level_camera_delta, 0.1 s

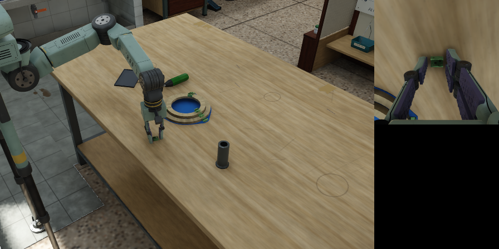R -120 906 1074, 0 100 0, -95 0 -30, 30. Base. Camera 927, 0 62 78, 100 0 0

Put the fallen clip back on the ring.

R500500500500500500495
